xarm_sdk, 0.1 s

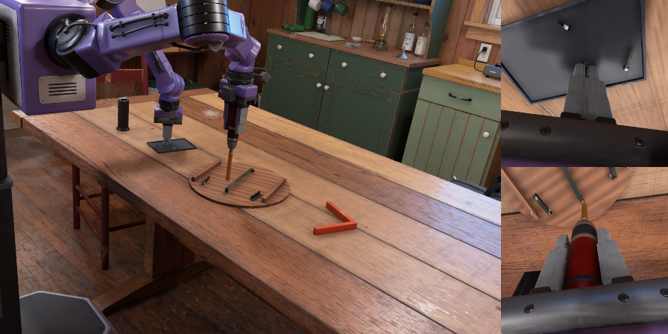R 457 -300 214, 0 0 -100, 16 -99 0, 31. L 516 127 16, 5 9 -99, -84 54 0, 2. Base. Camera -372 -1288 639, 62 68 -38, 76 -63 12
right.set_servo_cartesian([456.5, -299.7, 214.0, -179.9, 0.0, 9.2])
right.set_gripper_position(280)
left.set_servo_cartesian([516.4, 127.4, 16.4, 179.8, 5.9, -122.8])
left.set_gripper_position(17)
base.move(0.0, 0.0, 0.0)

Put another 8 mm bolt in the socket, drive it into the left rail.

right.set_servo_cartesian([457.1, -295.1, 217.3, -179.9, 0.0, 9.0])
right.set_gripper_position(0)
left.set_servo_cartesian([516.1, 127.4, 20.2, 179.7, 5.9, -122.9])
left.set_gripper_position(30)
